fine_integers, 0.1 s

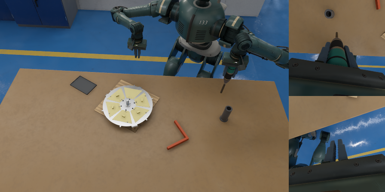R 346 -239 141, 1 0 -100, 42 -91 0, 8. L 335 319 298, 0 0 -100, 34 -94 0, 36. Base. Camera 1242 414 1173, -50 -34 -80, -56 83 0
34582,-23867,14132,-30662,-6795,-161,771,33525,31916,29842,30900,5427,-11,3571,0,0,0

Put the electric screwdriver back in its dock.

34569,-23884,14140,-30663,-6798,-167,886,33550,32054,29942,30901,5428,-7,2236,6,-6,0
